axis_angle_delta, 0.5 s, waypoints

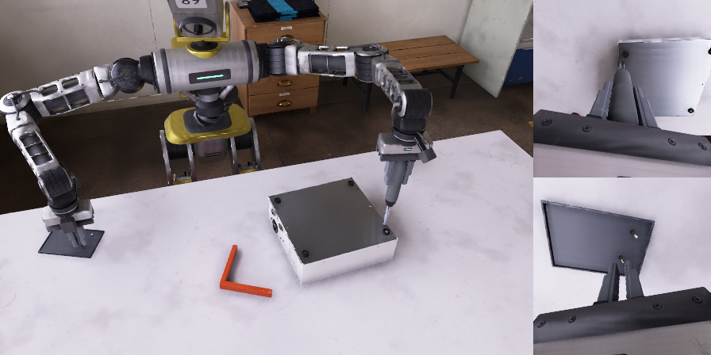R 361 -416 796, 0 1 -100, -2 100 1, 11. L 552 371 1003, 0 0 -100, -19 -98 0, 30. Base. Camera 1271 -139 1710, -74 19 -65, 25 97 0

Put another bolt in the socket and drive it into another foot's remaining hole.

right position: 0.5 0.0 0.2
left position: 0.0 0.0 0.0; rotation: -0.09 -1.00 -0.01 0.4; gripper: 0.0
